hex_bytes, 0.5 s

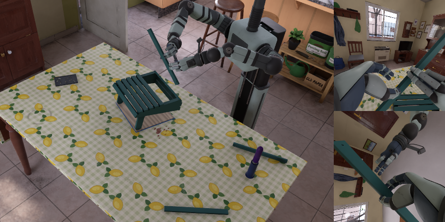R 50 943 1393, -68 10 -72, 50 -66 -56, 21, tips 13 24 104, 20 58 105, 5 58 105, -9 36 47. L 102 949 1343, -61 56 56, 68 1 73, 31, tips 12 -18 104, 20 -61 105, 5 -61 105, -8 -34 55. Base. Camera 1449, 5 69 73, 100 -7 0

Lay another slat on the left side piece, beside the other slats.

83875F7DF7DB877764EA48008008008008008008008008008008008007DF80F7187F97C38129F7800800800800800800800800800800800800800800800
